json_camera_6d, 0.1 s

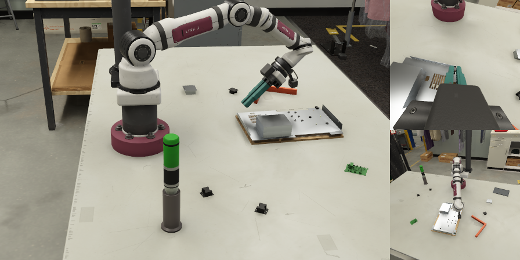R 164 -87 1629, -71 70 10, -32 -44 84, 6. Camera 1496, 2 -88 -47
{"arm": {"position": [0.164, -0.087, 1.629], "rotation": [-0.630, -0.561, -0.538, -0.323, -0.441, 0.838], "gripper": 0.006}}

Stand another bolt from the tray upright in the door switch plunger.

{"arm": {"position": [0.184, -0.068, 1.601], "rotation": [-0.620, -0.554, -0.556, -0.350, -0.440, 0.827], "gripper": 0.004}}
